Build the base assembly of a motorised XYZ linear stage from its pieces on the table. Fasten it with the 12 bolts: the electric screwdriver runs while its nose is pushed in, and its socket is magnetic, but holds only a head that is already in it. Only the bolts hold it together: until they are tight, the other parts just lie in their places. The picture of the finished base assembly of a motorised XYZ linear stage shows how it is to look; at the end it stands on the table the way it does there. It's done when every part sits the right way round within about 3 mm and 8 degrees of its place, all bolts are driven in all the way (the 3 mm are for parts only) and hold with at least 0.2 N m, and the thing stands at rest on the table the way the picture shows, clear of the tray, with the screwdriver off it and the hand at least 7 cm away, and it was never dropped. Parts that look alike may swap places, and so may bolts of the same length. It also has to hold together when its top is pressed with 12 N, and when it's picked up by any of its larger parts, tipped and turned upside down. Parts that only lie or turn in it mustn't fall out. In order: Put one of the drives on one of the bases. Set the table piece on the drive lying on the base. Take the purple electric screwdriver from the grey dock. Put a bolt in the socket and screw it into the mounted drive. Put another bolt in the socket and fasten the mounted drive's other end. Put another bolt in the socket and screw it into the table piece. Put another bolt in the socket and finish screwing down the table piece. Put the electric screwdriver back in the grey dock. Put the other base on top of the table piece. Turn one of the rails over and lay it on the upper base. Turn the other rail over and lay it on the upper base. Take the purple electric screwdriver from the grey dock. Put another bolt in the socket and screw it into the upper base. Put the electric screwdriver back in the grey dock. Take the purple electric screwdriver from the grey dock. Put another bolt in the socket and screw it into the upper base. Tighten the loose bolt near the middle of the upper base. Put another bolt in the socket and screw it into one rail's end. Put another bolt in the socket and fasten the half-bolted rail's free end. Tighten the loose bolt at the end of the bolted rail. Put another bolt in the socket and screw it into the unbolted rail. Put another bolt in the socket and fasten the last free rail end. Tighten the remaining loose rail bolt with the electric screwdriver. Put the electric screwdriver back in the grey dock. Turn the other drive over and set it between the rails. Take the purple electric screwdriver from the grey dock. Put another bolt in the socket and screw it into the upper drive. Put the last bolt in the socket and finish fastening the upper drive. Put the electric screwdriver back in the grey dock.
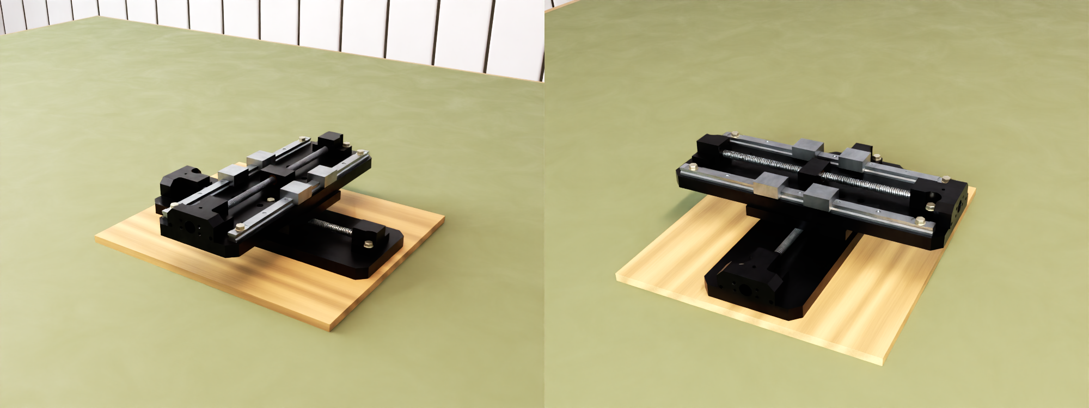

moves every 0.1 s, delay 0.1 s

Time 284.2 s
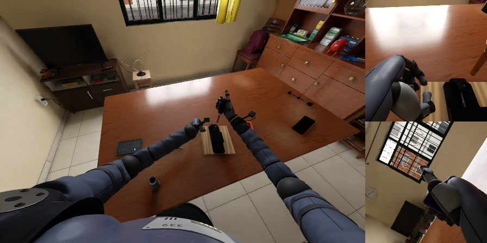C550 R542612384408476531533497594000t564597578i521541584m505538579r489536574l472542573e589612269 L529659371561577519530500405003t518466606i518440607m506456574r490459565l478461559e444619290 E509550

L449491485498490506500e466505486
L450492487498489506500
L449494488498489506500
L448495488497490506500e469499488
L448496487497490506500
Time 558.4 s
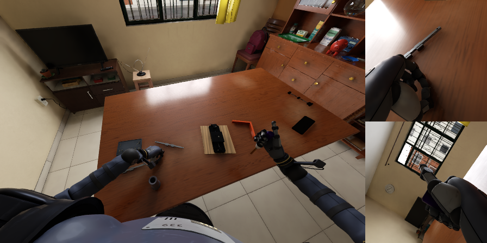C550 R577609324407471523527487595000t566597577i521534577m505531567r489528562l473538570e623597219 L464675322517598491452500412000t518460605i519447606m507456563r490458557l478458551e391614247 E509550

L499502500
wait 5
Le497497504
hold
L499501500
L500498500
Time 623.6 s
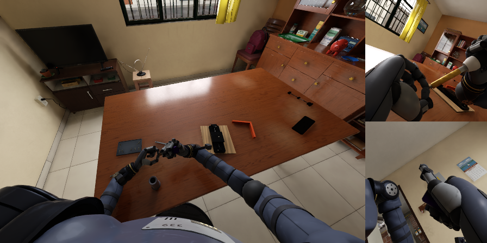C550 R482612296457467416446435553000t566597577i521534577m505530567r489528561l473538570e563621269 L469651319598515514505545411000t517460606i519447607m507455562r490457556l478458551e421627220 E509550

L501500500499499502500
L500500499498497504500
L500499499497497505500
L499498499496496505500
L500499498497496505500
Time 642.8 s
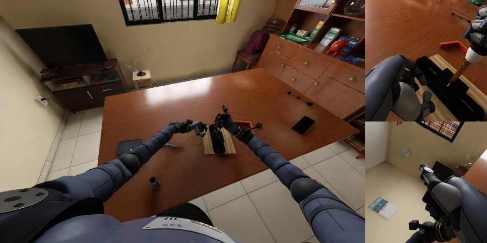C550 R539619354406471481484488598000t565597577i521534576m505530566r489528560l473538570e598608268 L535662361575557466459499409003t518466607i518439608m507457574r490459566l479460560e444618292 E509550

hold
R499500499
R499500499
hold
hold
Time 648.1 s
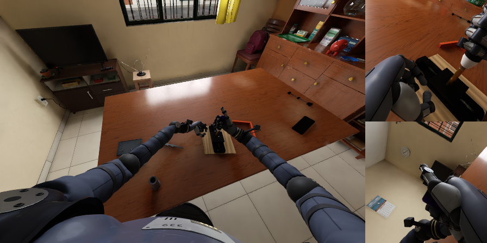C550 R538623354406472481484488598000t565597577i521534576m505530566r489527560l473537570e596609269 L535662361575557466459500409003t518466607i518439608m507457574r490459566l479460560e444618292 E509550

R500505500
hold
hold
hold
hold
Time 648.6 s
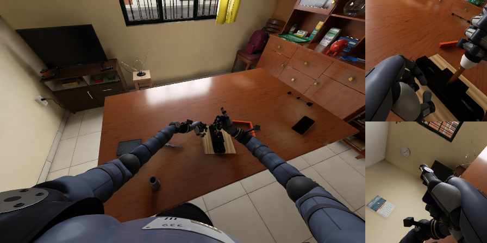C550 R538623354406473481484488598000t565597577i521534576m505530566r489527560l473537570e596609270 L535662361575557466459500409003t518466607i518439608m507457574r490459566l479460560e444618292 E509550

hold
hold
hold
R501504500
hold
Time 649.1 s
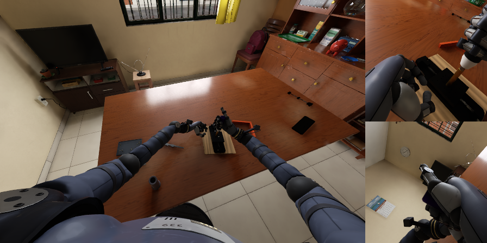C550 R538623354406473481484488598000t565597577i521534576m505530566r489527560l473537570e596609269 L535662361575557466459500409003t518466607i518439608m507457574r490459566l479460560e444618292 E509550

R500504500
R500505500
hold
Rm500502494
Ri500501494
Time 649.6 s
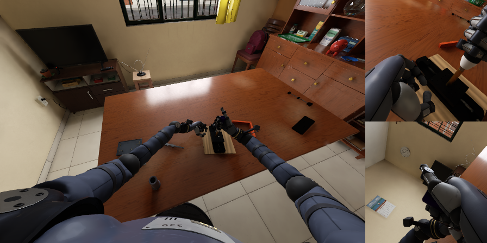C550 R538624354406472481484488598000t565597576i521533576m505529565r489527559l473537570e595609270 L535662361575557466459500409003t518466607i518439608m507457574r490459566l479460560e444618292 E509550

Rm500502494r499502495l500500497
hold
hold
R501505500
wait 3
R500505500
hold
R501504500
R501501500
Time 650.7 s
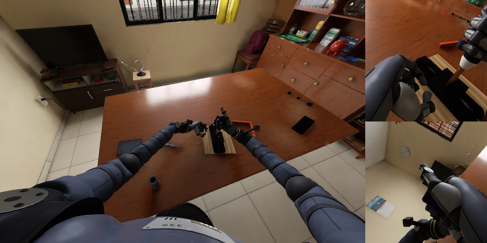C550 R538624355406472481484488598000t565597576i521534576m505529565r489527559l473537570e595609270 L535662361575557466459500409003t518466607i518439608m507457574r490459566l479460560e444618292 E509550

R502500500
R502500500
hold
hold
R501502500
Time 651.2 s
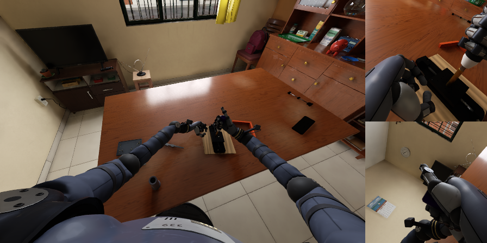C550 R539623354406472481484488598000t565597576i521534576m505529565r489527559l473537570e596609269 L535662361575557466459500409003t518466607i518439608m507457574r490459566l479460560e444618292 E509550

hold
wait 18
R500501502499500500500
R500499504498500499500
R499499502
R498499499501500499500
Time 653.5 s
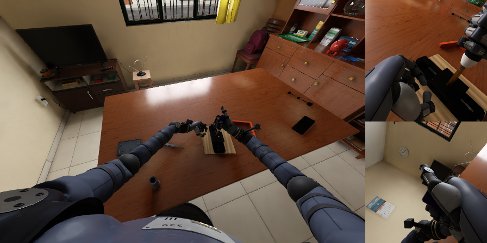C550 R538623355406472482484490598000t565597576i521534576m505529565r489527559l473537570e596609269 L535662361575557466459500409003t518466607i518439608m507457574r490459566l479460560e444618292 E509550

R499498496503500499500
R501497495504500500500
R503496497503500502500
R504496500501500502500
R501497501499500500500
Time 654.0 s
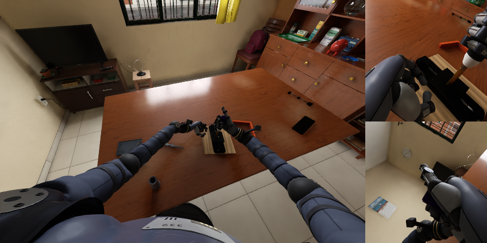C550 R539622354406471481485486598000t565597577i521534576m505529565r489527559l473537570e596609268 L535662361575557466459499409003t518466607i518439608m507457574r490459566l479460560e444618292 E509550

R499497502498500499500
hold
R499499501
hold
hold
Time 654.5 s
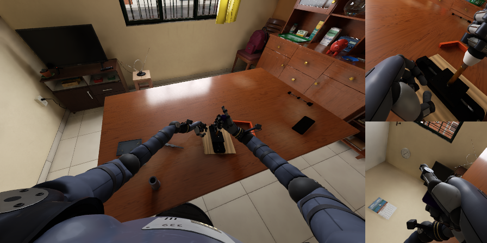C550 R539621355406471482484488598000t565597577i521534576m505529565r489527559l473537570e597609268 L535662361575557466459499409003t518466607i518439608m507457574r490459566l479460560e444618292 E509550

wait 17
R500498499
R499496499
R499492499500500499500
R499487499
R500484499
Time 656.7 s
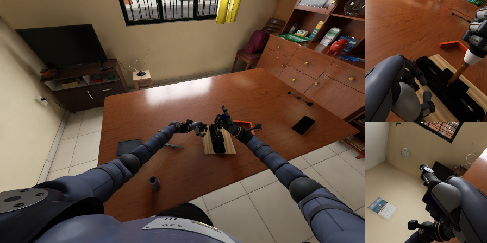C550 R539620354406471482484488598000t565597577i521534576m505529565r489527559l473537570e598608268 L535662361575557466459499409003t518466607i518439608m507457574r490459566l479460560e444618292 E509550

R500482499
R500482500
R500485500
R500490499
hold
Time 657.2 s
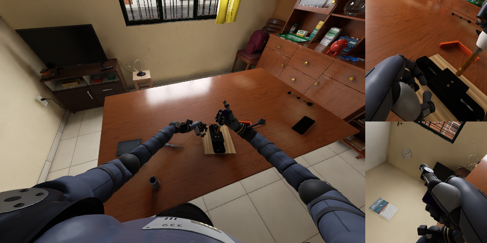C550 R539612354406471482484488598000t565597577i521534576m505529565r489527559l473537570e602606266 L535662361575557466459499409003t518466607i518439608m507457574r490459566l479460560e444618292 E509550

hold
hold
hold
hold
hold
hold
hold
hold
R500499500
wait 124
L496493499
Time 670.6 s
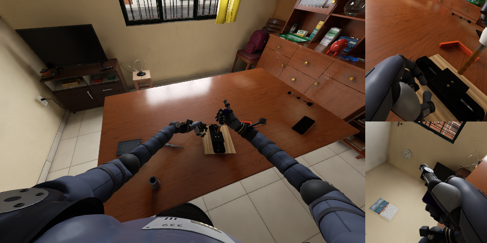C550 R539610354406471482484488598000t565597577i521534576m505529565r489527559l473537570e603605266 L535662361575557466459499409003t518466607i518439608m507457574r490459566l479460560e444618292 E509550

L487476499
L476463497
L467461496
L461469495500500499500
L456479494
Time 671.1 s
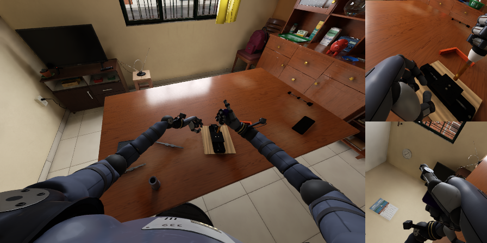C550 R539610354406471482484488598000t565597577i521534576m505529565r489527559l473537570e603605266 L524647360575558467460500409003t518466607i518439608m507457574r490459566l479460560e431618291 E509550

L452489494
L449499495e463494487
L450504496
L456507496
L466507496
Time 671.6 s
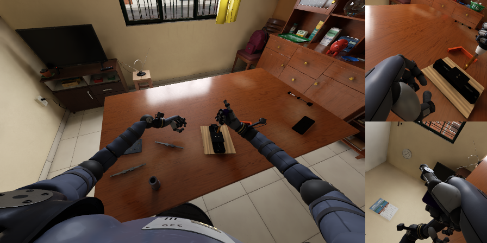C550 R539610354406471482484488598000t565597577i521534576m505529565r489527559l473537570e603605266 L499645357575557467460500408003t518466607i518439608m507457574r490459566l479460560e411616284 E509550

L477505497
L486503499
L494502499
hold
hold
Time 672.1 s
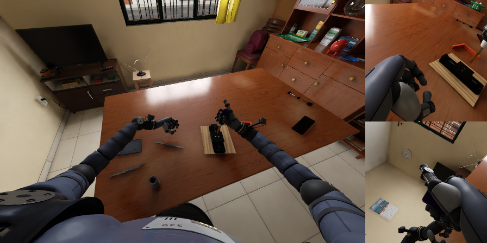C550 R539610354406471482484488598000t565597577i521534576m505529565r489527559l473537570e603606266 L489647356575557467459500409003t518466607i518439608m507457574r490459566l479460560e406615280 E509550

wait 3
B498500502
R496499501 L497499499500499500500 B489500510
R488499503501498499500 L489499498500498500500 B476500522
R477497502501495499500 L478498495500496500500 B462499536
R470495502501494500500 L471497493501495500500 B451498548
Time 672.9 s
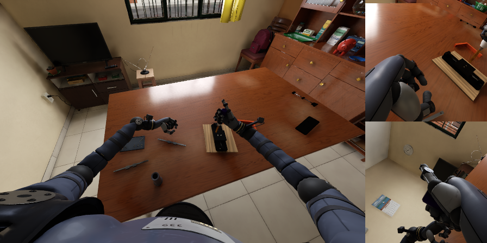C550 R536611354406471481483489598000t565597577i521534576m505529565r489527559l473537570e601605266 L487647355575557467461499408003t518466607i518439608m507457574r490459566l479460560e403615277 E509550

R470496503500495500500 L470498493501494500500 B443497555
R477498504500496499500 L478499495500495500500 B439497557
R488500502 L488499497 B439497556
L498499499 B442497553
R505500500 L504500501 B449497547
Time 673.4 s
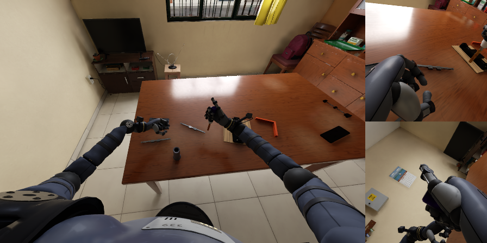C550 R525610358408471473475488596000t565597577i521534576m505529565r489527559l473537570e595605275 L476647355578557474468500405003t518466607i518439608m507457574r490459566l479460560e398613273 E509550

R511499499500502500500e504503493 L511501502500502500500 B459498537
R518500498500504500500 L518501504500504500500 B471499524
R526502496500505500500 L526501505500505500500 B485499511
R530502495500505499500 L529501505500505500500
R526502496499504500500 L525501504500504500500
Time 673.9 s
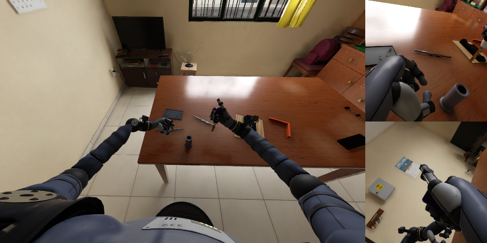C550 R533610356407471478481488597000t565597577i521534576m505529565r489527559l473537570e598607271 L484647356576557470463500407003t518466607i518439608m507457574r490459566l479460560e402615277 E509550

R515500497500503500500 L515501503499503500500
R505499496 L506499500
hold
L500500499
hold
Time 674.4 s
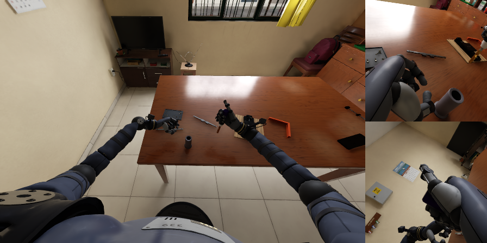C550 R539610354406471482484488598000t565597577i521534576m505529565r489527559l473537570e602606266 L490647356575557467460500408003t518466607i518439608m507457574r490459566l479460560e406615280 E509550

hold
hold
hold
B500500500
hold
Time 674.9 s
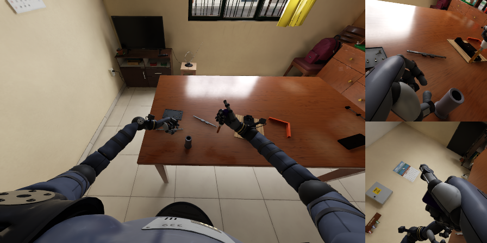C550 R539611354406471481484488598000t565597577i521534576m505529565r489527559l473537570e602606266 L490647356575557467460500408003t518466607i518439608m507457574r490459566l479460560e406615280 E509550

hold
hold
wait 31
R492499489500501499500
R479498473500503499500
R470498461500505500500
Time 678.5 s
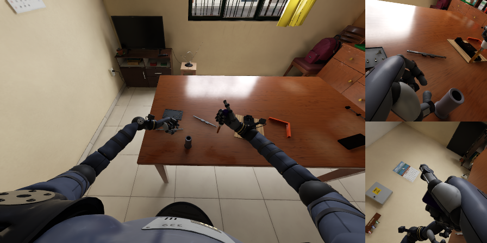C550 R537611353406472482485488598000t565597577i521534576m505529565r489527559l473537570e603607264 L490647356575557467460500408003t518466607i518439608m507457574r490459566l479460560e406615279 E509550

R466498459501506500500
R466498461501505499500
R466498463500505500500
R468499463500505500500
R468499462500505500500
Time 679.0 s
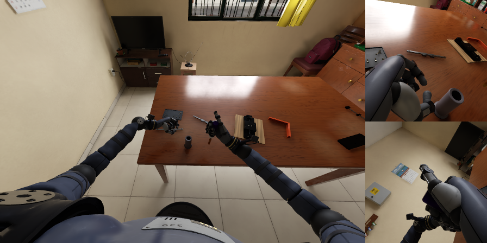C550 R520610333404472491494487599000t565597577i521534576m505529565r489527559l473537570e605614245 L490647356575557467460500408003t518466607i518439608m507457574r490459566l479460560e406615280 E509550

R467499461500505500500
R466500460500505500500
R466500460501505499500m500503494e475516461
R468498461501505499500
R470498463500504500500
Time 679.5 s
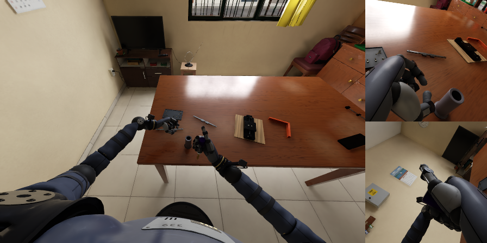C550 R503610312404472500504487599000t565597577i521534576m505529565r489527559l473537570e595623226 L490647356575557467460500408003t518466607i518439608m507457574r490459566l479460560e406615280 E509550

R473499467500504500500
R479500475500503500500
R486501484500502499500
R492501492
hold
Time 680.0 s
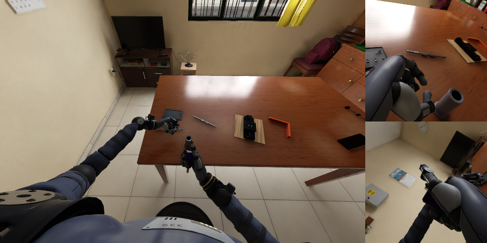C550 R491610298404472507511487599000t565597577i521534576m505529565r489527559l473537570e584626210 L490647356575557467460500408003t518466607i518439608m507457574r490459566l479460560e406615280 E509550

hold
hold
hold
hold
hold
hold
hold
R500499499
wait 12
R500500501
R502498515
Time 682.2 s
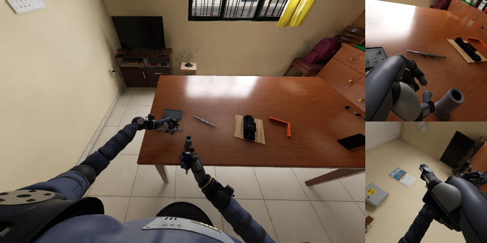C550 R490610297404472507511487599000t565597577i521534576m505529565r489527559l473537570e584626209 L490647356575557467460500408003t518466607i518439608m507457574r490459566l479460560e406615280 E509550

R504494533
R505492545
R505492546
R504491544
R504490542
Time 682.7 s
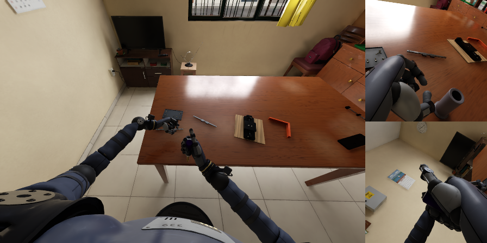C550 R491608311404472507511487599000t565597577i521534576m505529565r489527559l473537570e585628225 L490647356575557467460500408003t518466607i518439608m507457574r490459566l479460560e406615280 E509550

R504491542
R504491543
R504491544e495494536
R505492543
R504499530
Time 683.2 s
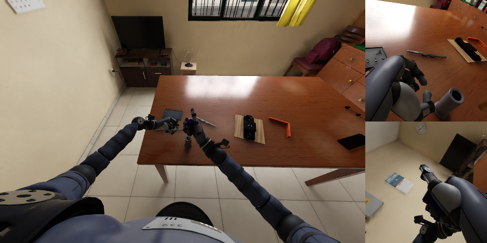C550 R493603334404472507511487599000t565597577i521534576m505529565r489527559l473537570e584626247 L490647356575557467460500408003t518466607i518439608m507457574r490459566l479460560e406615280 E509550

R502508515
R500509504
hold
hold
R500500500
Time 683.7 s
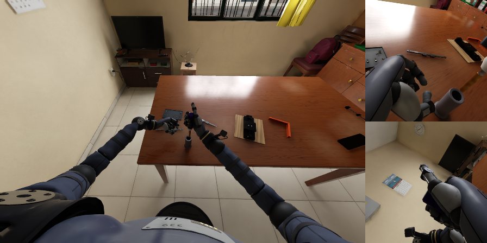C550 R494605345404472507511487599000t565597577i521534576m505529565r489527559l473537570e582624253 L490647356575557467460500408003t518466607i518439608m507457574r490459566l479460560e406615280 E509550

hold
hold
hold
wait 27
R500501500
R499503500
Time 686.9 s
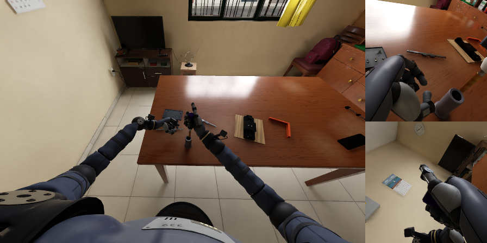C550 R494605345404472507511487599000t565597577i521534576m505529565r489527559l473537570e582624253 L490647356575557467460500408003t518466607i518439608m507457574r490459566l479460560e406615280 E509550

R499505500
R499505499
R500505499
R499504500
R499504500
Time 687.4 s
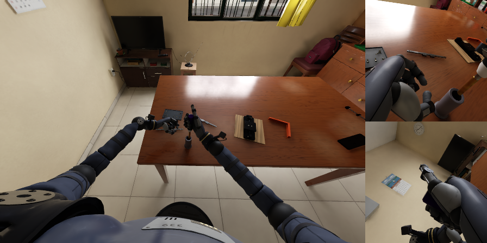C550 R494607345404472507511487599000t565597577i521534576m505529565r489527559l473537570e581625253 L490647356575557467460500408003t518466607i518439608m507457574r490459566l479460560e406615280 E509550

R499505500
R500506500
R500505500
R500505500
R500505500
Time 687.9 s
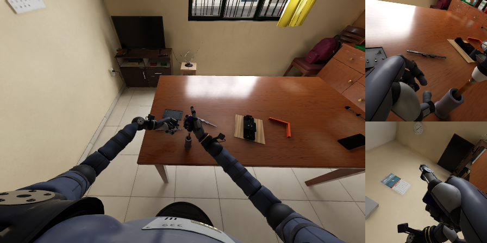C550 R494611345404472507511487599000t565597577i521534576m505529565r489527559l473537570e580625252 L490647356575557467460500408003t518466607i518439608m507457574r490459566l479460560e406615280 E509550

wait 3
R500500499
hold
hold
R500504500
R500515501
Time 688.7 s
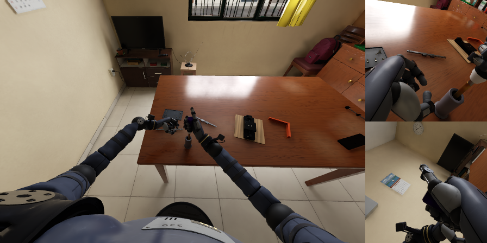C550 R494612345404472507511487599000t565597577i521534576m505529565r489527559l473537570e579626252 L490647356575557467460500408003t518466607i518439608m507457574r490459566l479460560e406615280 E509550

R500524500
R500526500
R500522499
R500517499
R500511499
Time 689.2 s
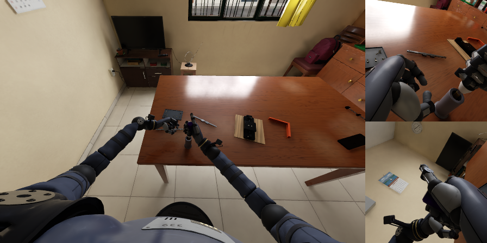C550 R494623346404472507511487599000t565597577i521534576m505529565r489527559l473537570e576627251 L490647356575557467460500408003t518466607i518439608m507457574r490459566l479460560e406615280 E509550

R500505500
hold
hold
hold
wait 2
R500501500
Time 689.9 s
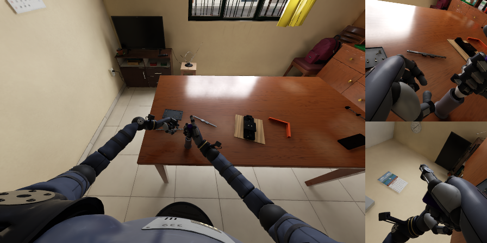C550 R494626345404472507511487599000t565597577i521534576m505529565r489527559l473537570e574627252 L490647356575557467460500408003t518466607i518439608m507457574r490459566l479460560e406615280 E509550

R500502500
R500503500
R500504500
R500504500
R500505499
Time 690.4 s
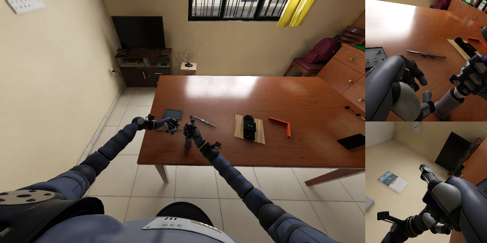C550 R494627346404473507511487599000t565597577i521534576m505529565r489527559l473537570e574627252 L490647356575557467460500408003t518466607i518439608m507457574r490459566l479460560e406615280 E509550

R500500500
hold
hold
hold
hold
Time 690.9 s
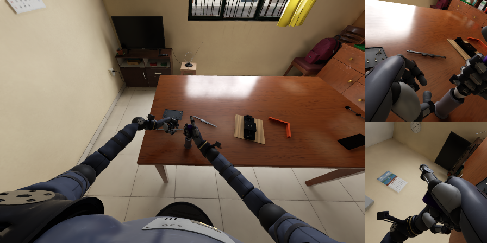C550 R494627346404473507511487599000t565597577i521534576m505529565r489527559l473537570e574627252 L490647356575557467460500408003t518466607i518439608m507457574r490459566l479460560e406615280 E509550

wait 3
R500500500
R501501502500501501500
R500501503
R498502502500500501500
R497502500
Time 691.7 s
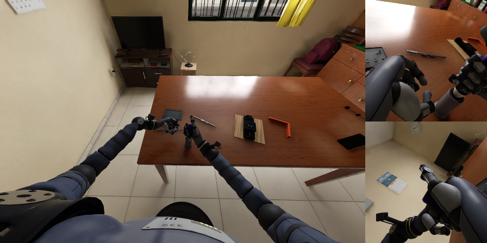C550 R494627347404472508512487598000t565597577i521534576m505529565r489527559l473537570e573627252 L490647356575557467460500408003t518466607i518439608m507457574r490459566l479460560e406615280 E509550

R497502499
R498500497
R499498496
R501498495
R503498496
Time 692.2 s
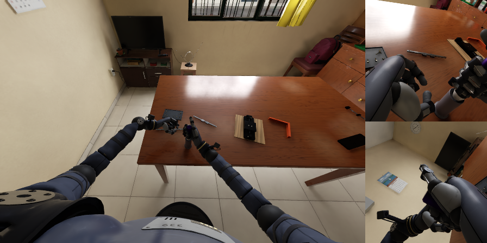C550 R493628345404472508512487599000t565597577i521534576m505529565r489527559l473537570e573628251 L490647356575557467460500408003t518466607i518439608m507457574r490459566l479460560e406615280 E509550

R503499498
R503500499
R504500500
R505500501
R505500503
